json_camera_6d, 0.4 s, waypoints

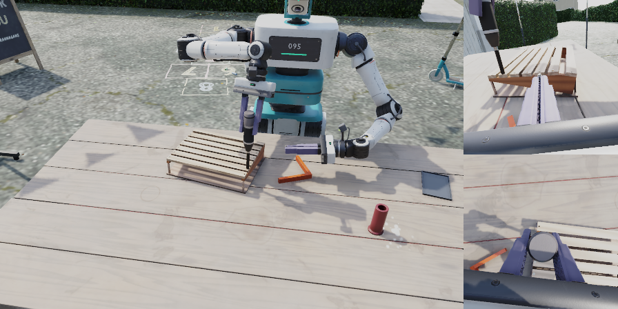R 56 -83 1262, -13 96 25, -92 -21 32, 36. L 213 -19 1413, -98 1 19, 15 -55 82, 2. Base. Camera 875, 0 -83 -56
{"right": {"position": [0.056, -0.083, 1.262], "rotation": [-0.358, 0.190, -0.914, -0.924, -0.210, 0.319], "gripper": 0.036}, "left": {"position": [0.213, -0.019, 1.413], "rotation": [-0.110, -0.833, -0.542, 0.151, -0.553, 0.819], "gripper": 0.002}, "base": [0.000, 0.000, 0.000]}

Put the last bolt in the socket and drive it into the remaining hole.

{"right": {"position": [0.054, -0.090, 1.259], "rotation": [-0.322, 0.193, -0.927, -0.941, -0.173, 0.291], "gripper": 0.020}, "left": {"position": [0.213, -0.019, 1.412], "rotation": [-0.113, -0.833, -0.542, 0.151, -0.553, 0.819], "gripper": 0.000}, "base": [0.000, 0.000, 0.000]}
